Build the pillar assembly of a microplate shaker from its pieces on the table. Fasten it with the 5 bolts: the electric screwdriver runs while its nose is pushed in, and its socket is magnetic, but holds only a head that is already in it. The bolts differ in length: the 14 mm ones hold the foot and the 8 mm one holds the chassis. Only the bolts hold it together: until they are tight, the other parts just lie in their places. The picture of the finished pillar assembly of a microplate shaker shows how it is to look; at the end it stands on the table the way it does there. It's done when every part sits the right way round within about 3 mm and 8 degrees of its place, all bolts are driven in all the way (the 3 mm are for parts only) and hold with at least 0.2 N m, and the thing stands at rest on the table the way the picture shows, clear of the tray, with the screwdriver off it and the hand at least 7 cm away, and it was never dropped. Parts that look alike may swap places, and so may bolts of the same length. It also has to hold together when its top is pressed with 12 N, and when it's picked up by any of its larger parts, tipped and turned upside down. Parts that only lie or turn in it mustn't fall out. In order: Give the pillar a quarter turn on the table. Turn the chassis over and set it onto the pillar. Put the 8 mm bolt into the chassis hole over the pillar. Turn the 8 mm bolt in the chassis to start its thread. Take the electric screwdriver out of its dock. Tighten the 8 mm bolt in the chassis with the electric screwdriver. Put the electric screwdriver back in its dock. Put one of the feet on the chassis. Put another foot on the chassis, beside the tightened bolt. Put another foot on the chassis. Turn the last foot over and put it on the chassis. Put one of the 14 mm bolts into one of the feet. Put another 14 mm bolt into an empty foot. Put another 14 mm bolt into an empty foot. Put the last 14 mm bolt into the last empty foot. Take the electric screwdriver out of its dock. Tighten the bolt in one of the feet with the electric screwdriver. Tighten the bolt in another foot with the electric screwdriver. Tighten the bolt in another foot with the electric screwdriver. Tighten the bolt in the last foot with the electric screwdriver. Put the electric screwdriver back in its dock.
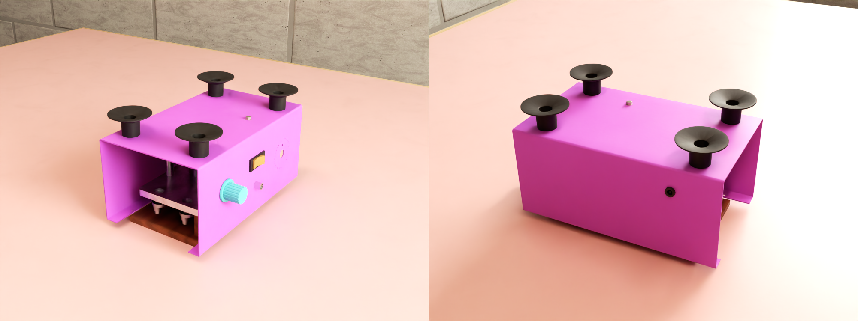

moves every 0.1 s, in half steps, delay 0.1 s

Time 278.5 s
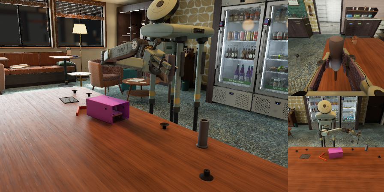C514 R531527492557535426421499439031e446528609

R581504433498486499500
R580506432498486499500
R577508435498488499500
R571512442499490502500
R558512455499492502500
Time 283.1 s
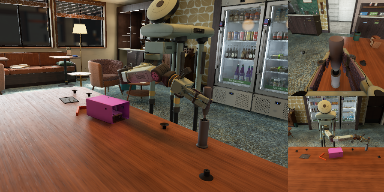C514 R562556466569535437433499426031e476549582

R500530500
R499520502
R499514502
R500510500
R500506500
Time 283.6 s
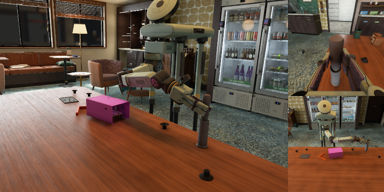C514 R562563466569535437433499426031e475554583

R500504500
hold
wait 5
R500502500502500501531
hold
hold
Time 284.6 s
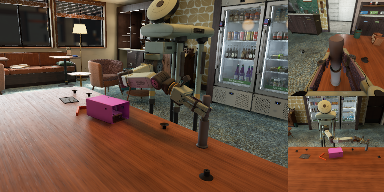C514 R562564466569535437433499426034e476554583

hold
hold
R500500500
hold
hold
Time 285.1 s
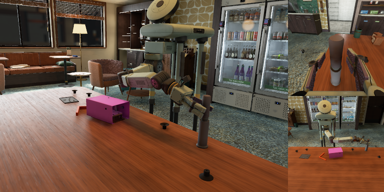C514 R562564466569536437433499426062e476554583

R496498505
R491496508
R483492514
R476488522
R469482526
R467476529
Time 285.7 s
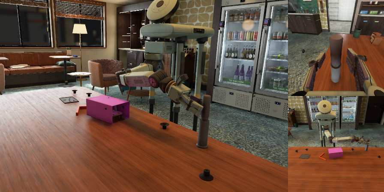C514 R559562469569536437433499426062e471553585

R469470526
R476466522
R484468515
R492474509
R496482502
